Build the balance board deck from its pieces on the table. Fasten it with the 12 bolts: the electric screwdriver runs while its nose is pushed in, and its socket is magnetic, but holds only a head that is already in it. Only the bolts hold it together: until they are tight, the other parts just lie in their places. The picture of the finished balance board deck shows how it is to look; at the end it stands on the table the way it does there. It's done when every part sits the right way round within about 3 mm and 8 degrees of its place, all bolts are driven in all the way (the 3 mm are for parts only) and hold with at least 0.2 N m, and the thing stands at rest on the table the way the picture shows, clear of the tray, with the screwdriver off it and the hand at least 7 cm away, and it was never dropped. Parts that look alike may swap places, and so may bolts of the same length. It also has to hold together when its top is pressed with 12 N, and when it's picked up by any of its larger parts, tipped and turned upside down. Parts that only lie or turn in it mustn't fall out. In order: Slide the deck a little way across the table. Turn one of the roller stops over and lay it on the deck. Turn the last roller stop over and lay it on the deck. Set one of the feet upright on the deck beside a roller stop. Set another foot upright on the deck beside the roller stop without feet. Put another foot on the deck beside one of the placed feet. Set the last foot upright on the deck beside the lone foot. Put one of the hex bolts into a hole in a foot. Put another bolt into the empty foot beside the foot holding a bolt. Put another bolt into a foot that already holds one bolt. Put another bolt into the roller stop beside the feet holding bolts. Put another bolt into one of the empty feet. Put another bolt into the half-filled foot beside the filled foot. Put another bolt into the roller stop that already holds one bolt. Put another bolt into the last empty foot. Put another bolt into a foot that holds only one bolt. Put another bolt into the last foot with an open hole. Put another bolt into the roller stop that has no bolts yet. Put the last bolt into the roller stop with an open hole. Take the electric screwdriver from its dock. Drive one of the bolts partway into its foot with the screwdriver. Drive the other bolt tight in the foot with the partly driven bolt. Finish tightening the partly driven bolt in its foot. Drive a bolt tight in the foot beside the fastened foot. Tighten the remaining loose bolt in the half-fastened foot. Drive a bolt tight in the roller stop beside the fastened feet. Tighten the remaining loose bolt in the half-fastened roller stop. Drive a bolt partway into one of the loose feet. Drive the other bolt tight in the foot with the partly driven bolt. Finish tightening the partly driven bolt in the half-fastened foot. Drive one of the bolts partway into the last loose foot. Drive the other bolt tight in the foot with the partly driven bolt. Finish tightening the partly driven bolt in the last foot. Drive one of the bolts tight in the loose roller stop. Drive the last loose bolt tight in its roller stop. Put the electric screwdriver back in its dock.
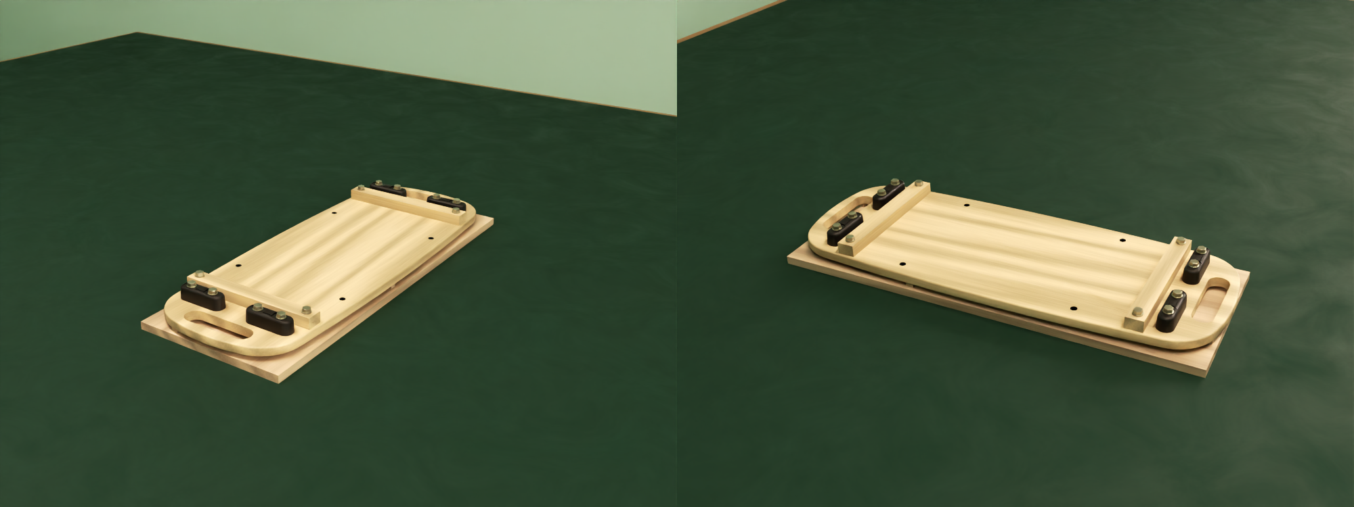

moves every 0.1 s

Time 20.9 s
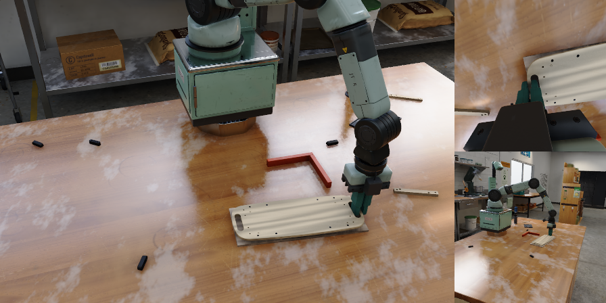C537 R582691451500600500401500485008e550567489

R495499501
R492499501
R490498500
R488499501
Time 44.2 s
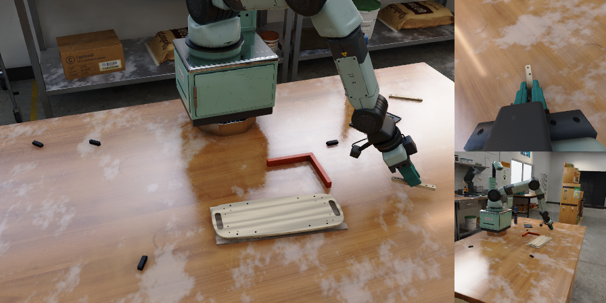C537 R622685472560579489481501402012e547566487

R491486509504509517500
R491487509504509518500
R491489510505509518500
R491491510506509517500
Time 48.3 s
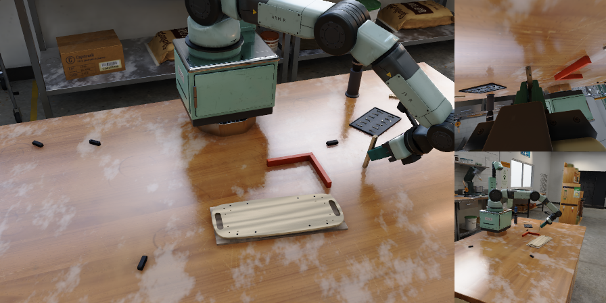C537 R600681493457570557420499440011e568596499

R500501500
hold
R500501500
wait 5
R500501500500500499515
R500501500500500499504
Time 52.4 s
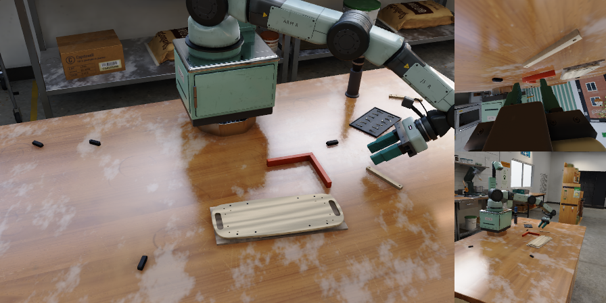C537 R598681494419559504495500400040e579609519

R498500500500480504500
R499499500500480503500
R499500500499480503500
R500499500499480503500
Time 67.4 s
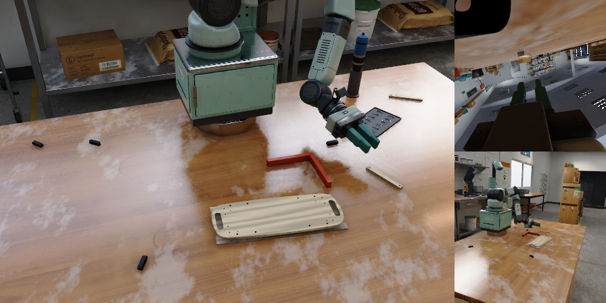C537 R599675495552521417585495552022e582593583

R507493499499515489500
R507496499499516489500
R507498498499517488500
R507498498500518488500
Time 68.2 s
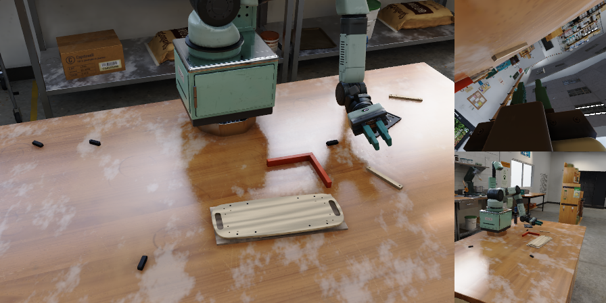C537 R605673493513510401594466509022e584590577

R507498498502517489500
R508498498503517488500
R507498498503516488500
R507498498503516488500
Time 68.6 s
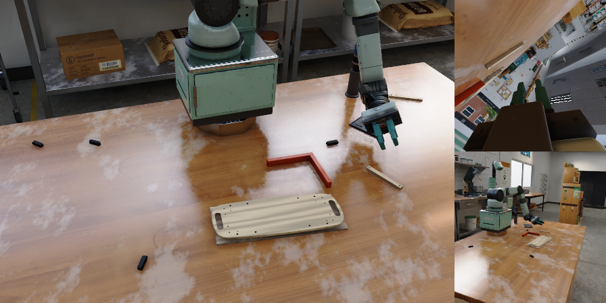C537 R608672492491513401586451486022e585590570

R507499498504516489500
R507498498504516489500
R507499498504516489500
R507500499505516489500
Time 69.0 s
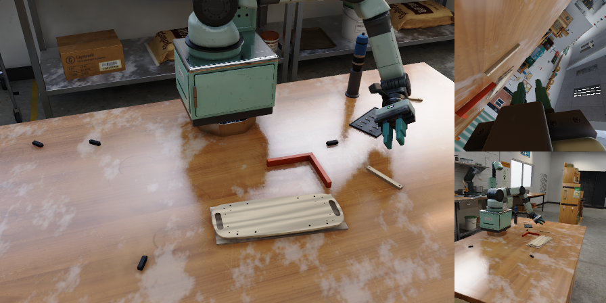C537 R611671492472521406572440465022e586590562

R507501498505516488500
R508501498506516488500
R508501498506516488500
R508501498506515488500
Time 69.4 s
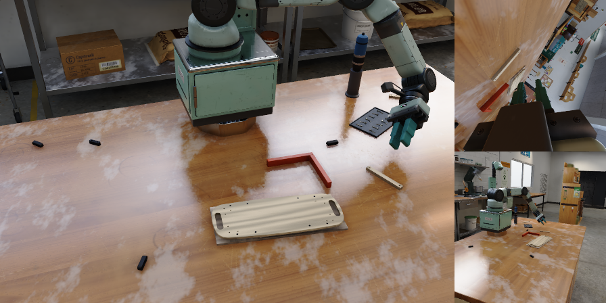C537 R614672491456534417550433446022e586591554

R507502497506515488500
R506503497506515487500
R506503497506515487500
R507503498506514487500
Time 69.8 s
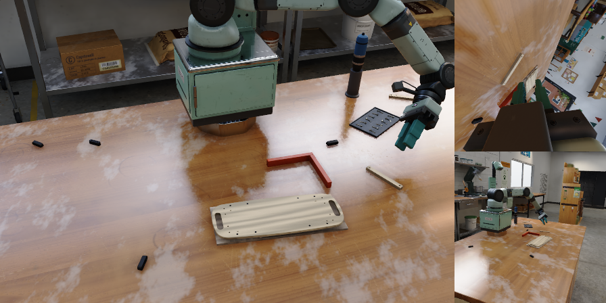C537 R617672490447549431524431432022e586593545

R507503498507513487500
R507503498507514487500
R507503498507514487500
R508504498507513486500
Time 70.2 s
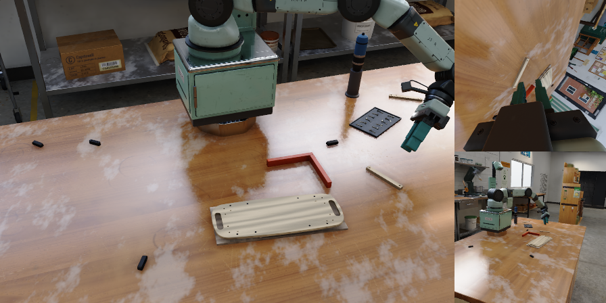C537 R620674490445563445501435424022e585592538

R508503498507513486500
R508504498507513486500
R507504499507513486500
R507504498507512485500
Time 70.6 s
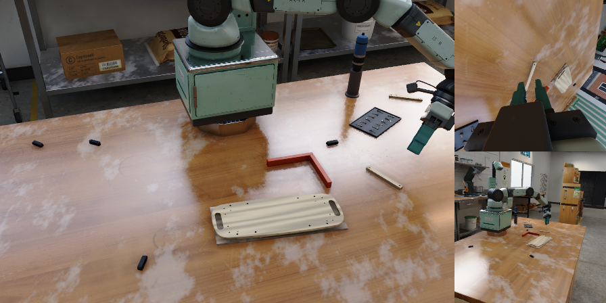C537 R623675489452580464471447421022e583589531

R506505498507512485500
R507506498507512485500
R508507498507512485500
R508506498507512485500
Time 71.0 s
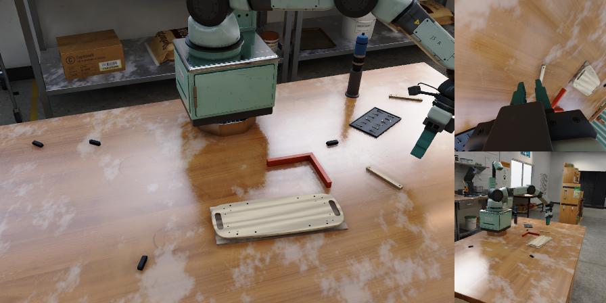C537 R626678488465591479448463423022e580583524

R508507498507512484500
R508507500507511484500
R507507499507511484500
R507508499506510486500
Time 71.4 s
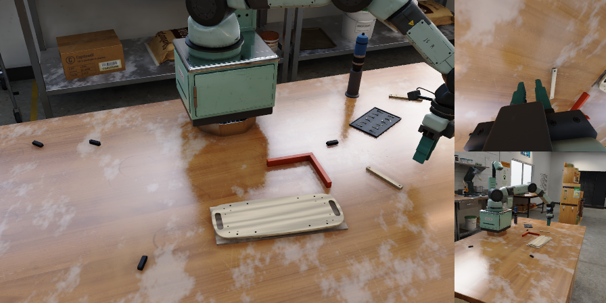C537 R630681488484598493430483431022e575577517

R505510498505509487500
R505509500504506490500
R504506498503504493500
R502506499
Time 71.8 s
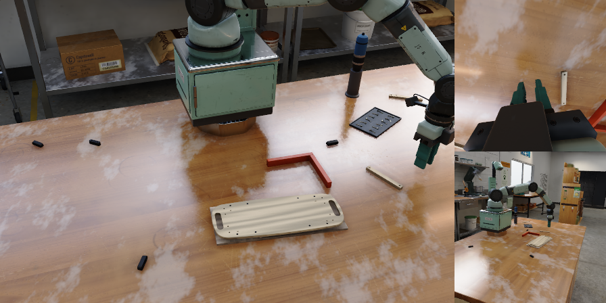C537 R631684487497600499422497437022e572575511

R500505500501501499500
hold
hold
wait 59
R499500500
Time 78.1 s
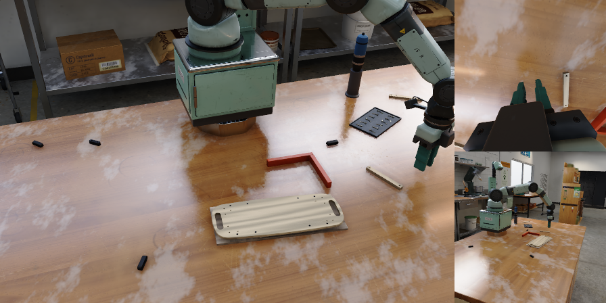C537 R632685487499600500421499438022e572576511

R495501500
R489501499500500500508
R481502498
R473503497
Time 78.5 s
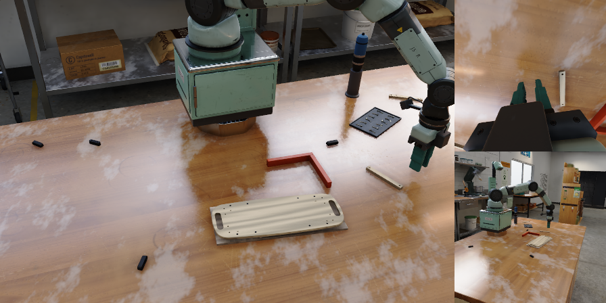C537 R627686487499600500421500438026e570573510

R465505496
R462506496
R464507495
R472508496
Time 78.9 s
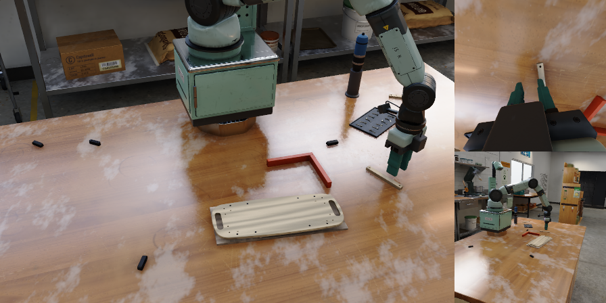C537 R613688485500600500421500438030e566566506

R479509497500501500500
R487509499
R494508499
R498506500
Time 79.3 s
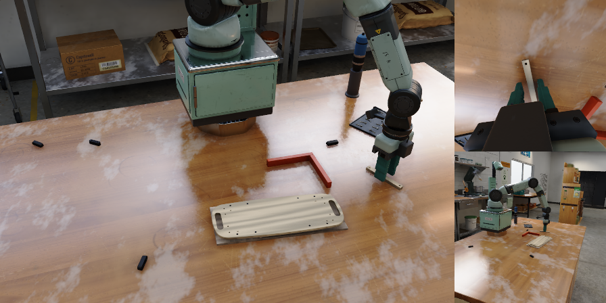C537 R607692484500600500421500439030e564566505

R500504500
hold
hold
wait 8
R500501500
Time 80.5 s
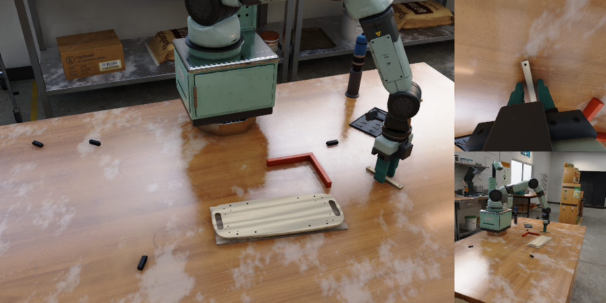C537 R607693484500600500421500439030e565567505

hold
R500502499
R500502499
hold
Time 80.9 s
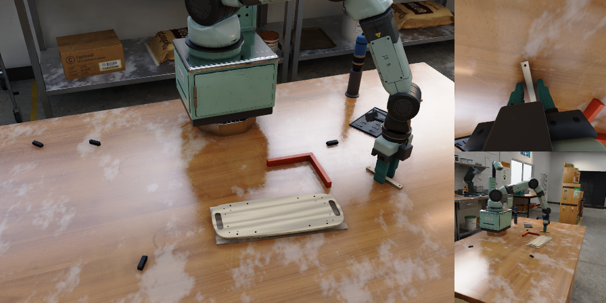C537 R607693484499600500421500439030e565568504

hold
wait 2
R500500500500500500470
hold
hold
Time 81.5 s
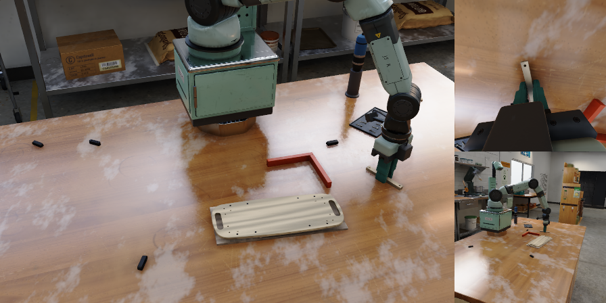C537 R607693484500600500421500439015e565568504

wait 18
R500499500
R500497500
R499493500
R497489499500501500500
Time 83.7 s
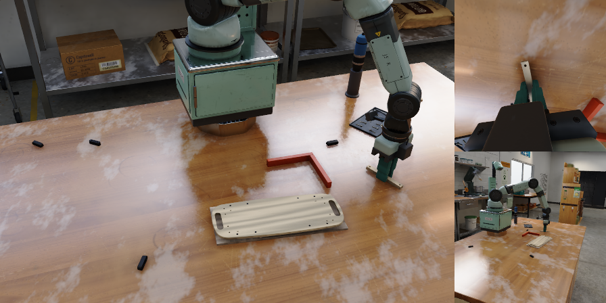C537 R607692484500600500421500439012e564566504

R492485495500502500500
R486481490500504500500
R479480484500506500500
R473482480500509500500
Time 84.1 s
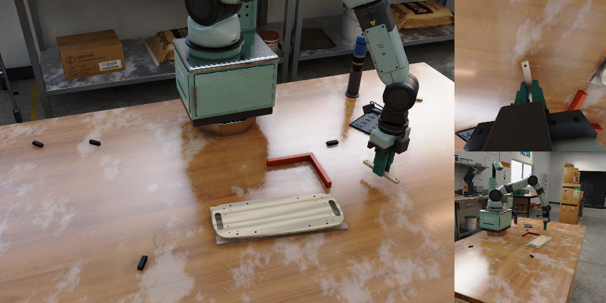C537 R601685480500600500417500444012e560559503

R467485476501511501500
R461488473501512501500
R458491471500512500500
R456494469500513500500
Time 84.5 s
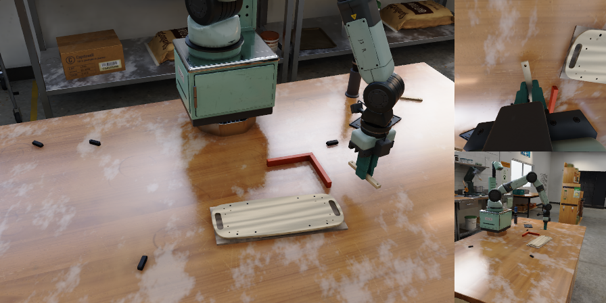C537 R586680470500600500409500458012e550553498

R456498468500513500500
R457503468500513500500
R461506471499512500500
R465509474499511500500
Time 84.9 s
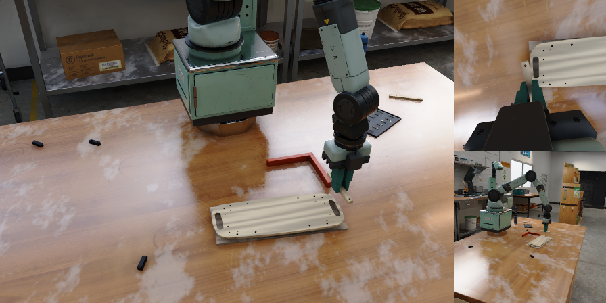C537 R569680457500600500403500475012e540552490

R472510480499509500500
R479512486500506500500
R486511492500504500500
R493509496
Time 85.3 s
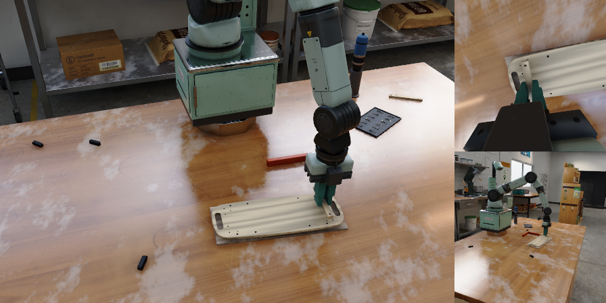C537 R559685451500600500401500485012e535555485

R498506499
R501504500
R501502501
hold
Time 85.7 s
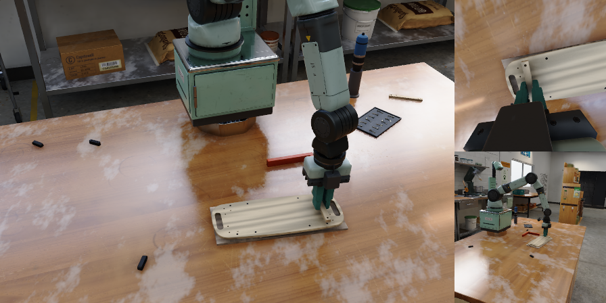C537 R559687451500600500401500485012e536557484

hold
hold
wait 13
R500501500
R500504502
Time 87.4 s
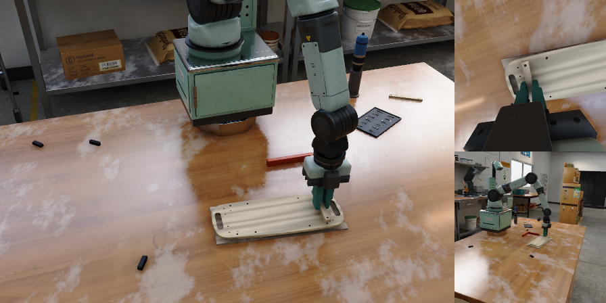C537 R559687451500600500401500485012e536557484

R500506503
R500505502
R500503500
hold
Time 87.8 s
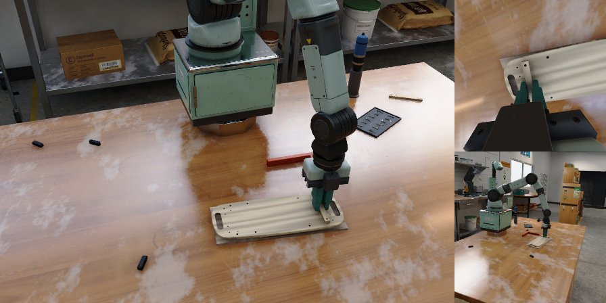C537 R559689452500600500401500485012e536558484

R500502500
hold
R500501500
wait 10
R500501499
R500501498
R500501497
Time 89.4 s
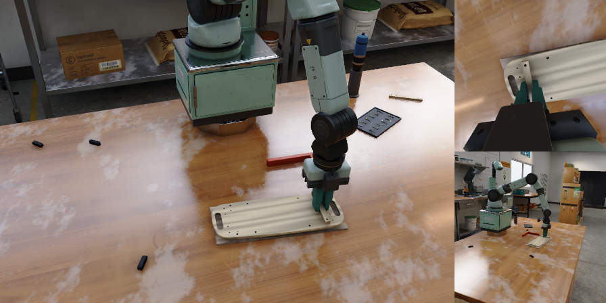C537 R559689451500600500401500485012e536558484

hold
R500501498
hold
R500501499
R500501499
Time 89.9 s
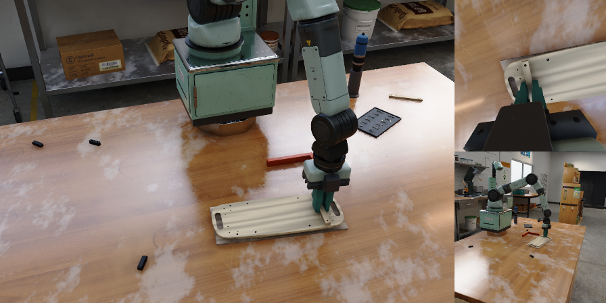C537 R559689451500600500401500485012e536559484

R500502499
hold
R500501499
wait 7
R500501499499500500515e507500504
hold
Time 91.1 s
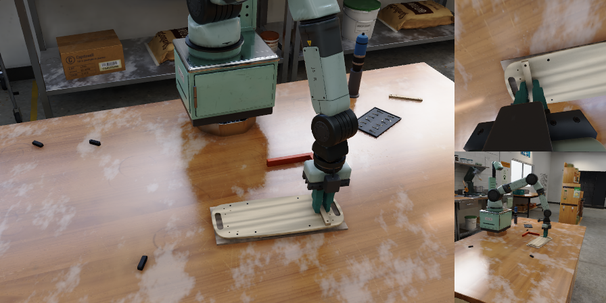C537 R559689450500600500401500485021e537559484

hold
hold
hold
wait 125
R500498500
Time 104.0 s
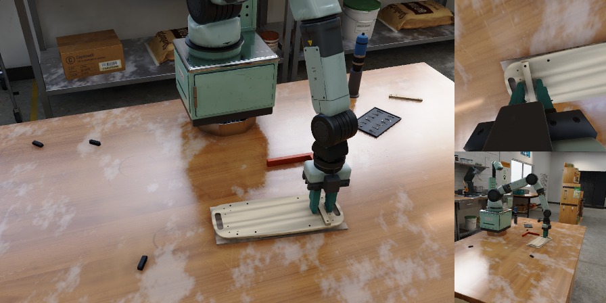C537 R559689450500600499401500485027e538559484

R500496501
R502493502500499500500
R505490505500498500500
R511486509500496500495
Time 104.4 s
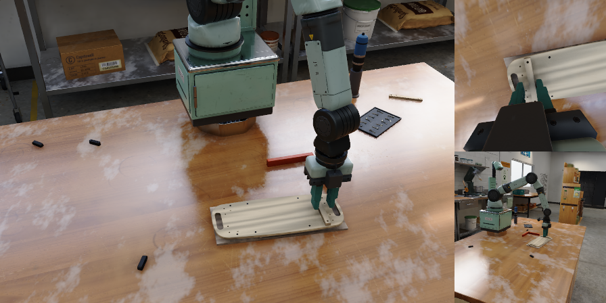C537 R560686452500600499401500483027e538557486

R517484516500495500500
R523483525500493500500
R530483532500490500500
R535483536500488500500
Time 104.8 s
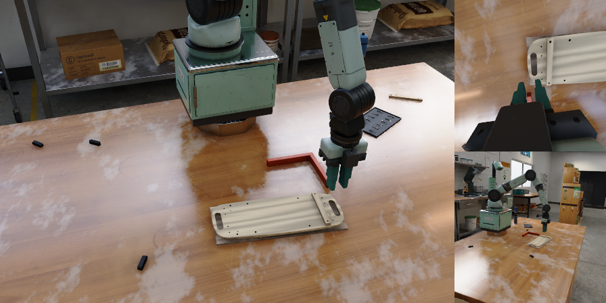C537 R569680461500600499404500474022e543550493

R535484538500488501500
R535485540500488501500
R532487538501489500500
R533488538501488500500
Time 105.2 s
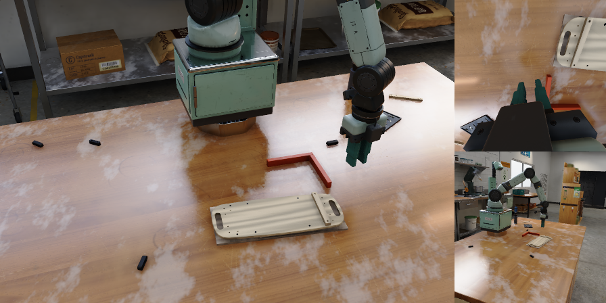C537 R583674476500600499409499458022e550546504

R534491538500488500500
R536494538500487500500
R535497536500488500500
R536498538500488500500
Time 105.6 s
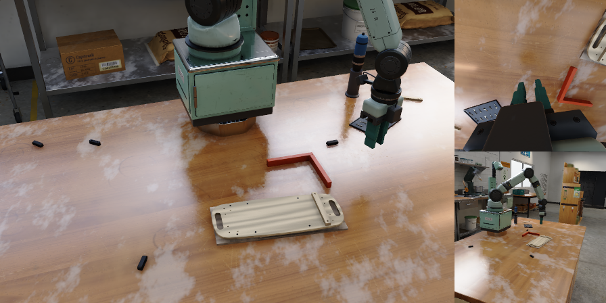C537 R600671493500600499419499441022e557545514

R537498539500488500500
R539498541501487500500
R539500539501488500500
R539502540500488500500
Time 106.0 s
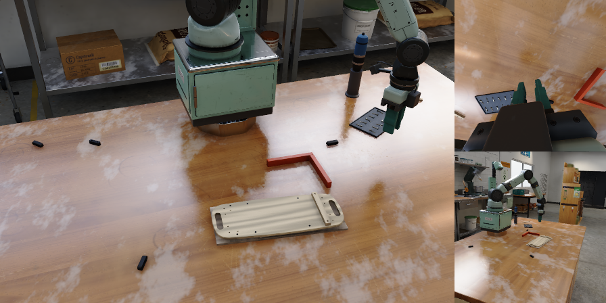C537 R613670507499600500429499429022e564548523

R538503542500487500500
R536505543500487500500
R534507541500488499500
R535509542500488499500
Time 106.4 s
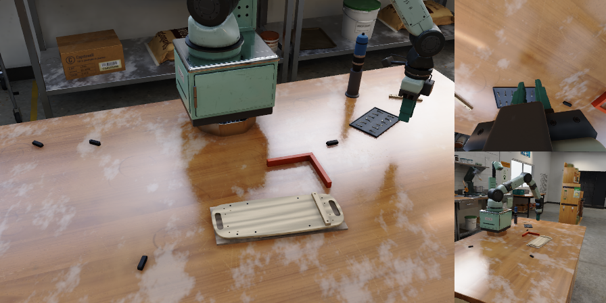C537 R631673527500600500445499416022e572555533

R535511540500488500500
R535512539500488500500
R534512537500488500500
R533513536500489500500
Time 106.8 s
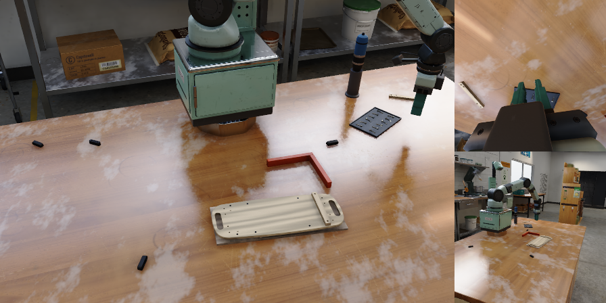C537 R645677542499600499460499408022e580567541

R531515534500490500500
R526516530501491499500
R520515521501493499500
R513513513500495499500
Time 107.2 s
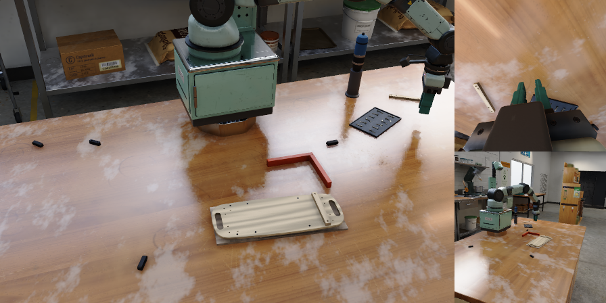C537 R655684553499600500471500404022e585581548

R507509507
R503504504
R501501501500500500500
hold
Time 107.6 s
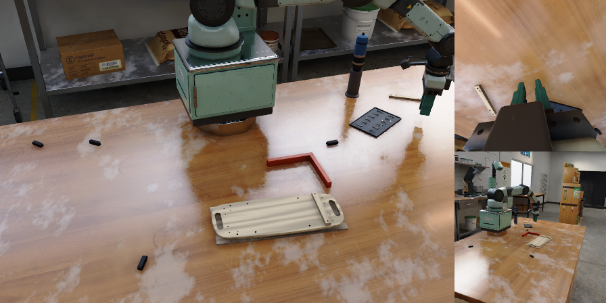C537 R656685555500600500472500404022e586585550

hold
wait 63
R500500501
R500501505
R499502510500500500508
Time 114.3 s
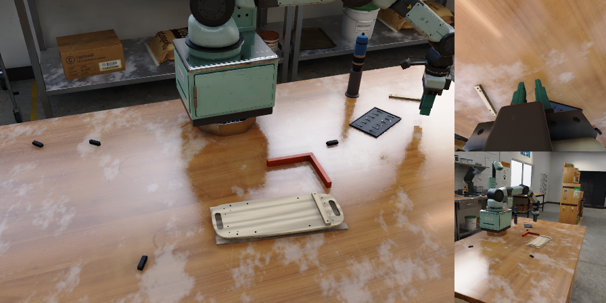C537 R656685555500600500472500404022e586586550

R498502518
R497502526
R498503535500499500500
R499504542
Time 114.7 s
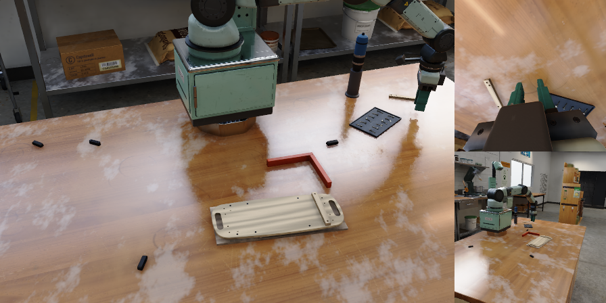C537 R655686565500600500473500404030e586586556

R499505545
R497507544
R497508538
R498508529
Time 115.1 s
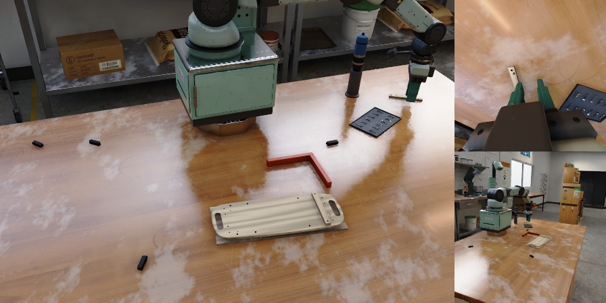C537 R655689583499600499473499404030e585590566

R498508520
R498507513
R499506507
R501505503
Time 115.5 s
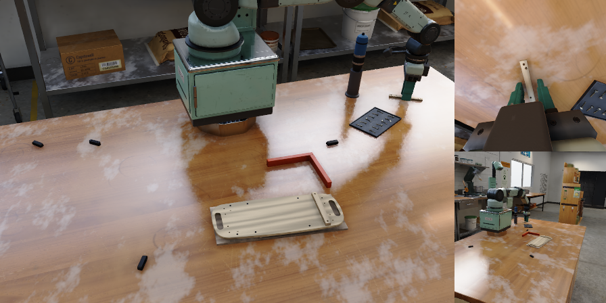C537 R654692589499600500473499404030e585593570

R501504501
hold
hold
hold
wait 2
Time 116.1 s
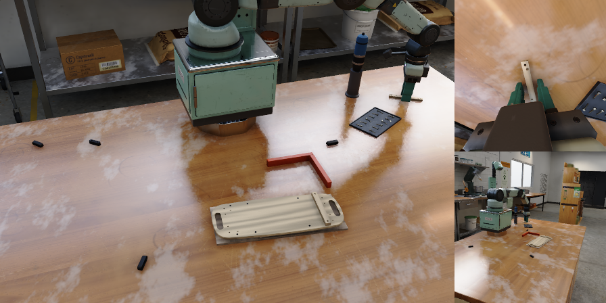C537 R654693589499600500473500404030e585595570

R501500500500500500470
hold
R500500500
hold
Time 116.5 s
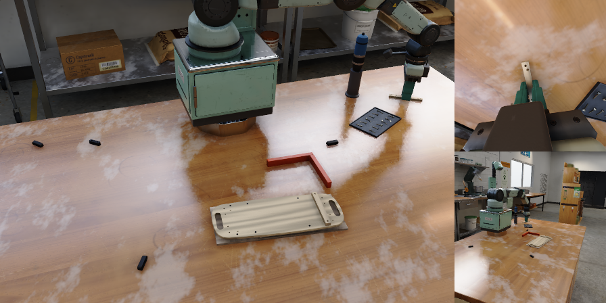C537 R654693589499600500473500404012e585595571

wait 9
R500498500
R499495500
R497491497500498500500
R495487493500496500500
